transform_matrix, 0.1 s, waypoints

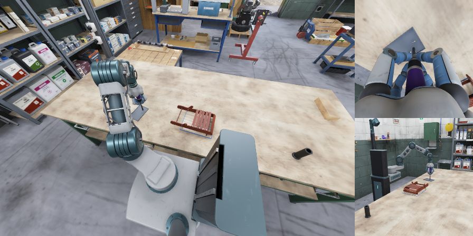R 404 -450 113, -1 -2 -100, -100 2 1, 20, tips 0 -19 155, 19 0 155, 0 20 155, -19 0 154. Base. Head -75 54. Camera -41 92 776, 15 -57 -81, -97 -26 0
matrix: -0.016 -1.000 -0.006 0.404 -1.000 0.016 -0.022 -0.450 0.022 0.006 -1.000 0.113; gripper: 0.020; thumb: 0.000 -0.019 0.155; index: 0.019 0.000 0.155; middle: 0.000 0.020 0.155; ring: -0.019 0.000 0.154
base: 0.000 0.000 0.000
head: -1.310 0.942

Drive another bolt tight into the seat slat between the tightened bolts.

matrix: -0.010 -1.000 -0.006 0.402 -1.000 0.010 -0.023 -0.448 0.023 0.006 -1.000 0.111; gripper: 0.005; thumb: 0.001 0.006 0.140; index: -0.019 -0.010 0.126; middle: 0.004 -0.010 0.135; ring: 0.015 -0.010 0.130
head: -1.302 0.940
